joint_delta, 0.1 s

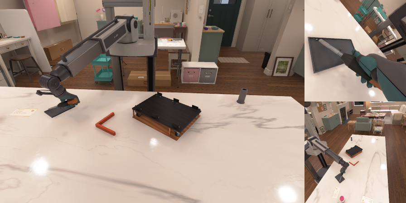R joints 20 75 250 -3 -102 157, 642 -227 19, 18 13 -97, -98 -1 -19, 0, tips 64 96 79, 21 45 86, 5 36 81, -11 33 76, -28 41 73. Torso joints 685. Base. Camera 1410 326 573, -85 -8 -52, -9 100 -1

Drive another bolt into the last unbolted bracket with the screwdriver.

R492497471455510416500t500499501i500499495m500499494r500500496l500500499 B500500500
